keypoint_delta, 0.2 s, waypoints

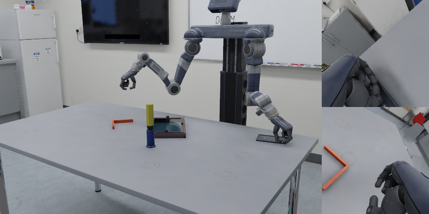R -220 414 2109, 1 100 0, -95 1 -32, 8, tips 17 30 107, 18 63 108, 7 43 74, -10 40 66, -21 39 60. L 606 600 1584, 5 100 -5, -74 7 67, 0, tips 17 -38 106, 19 -53 107, 7 -43 69, -10 -41 61, -22 -40 55. Base. Camera 602, -1 24 97, 100 2 0

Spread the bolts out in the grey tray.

R500499499t500500500m500500500r500500500l500500500 L501505520500500502496500498t500497499i500501500m500500500r501501501l500500500 B500500500
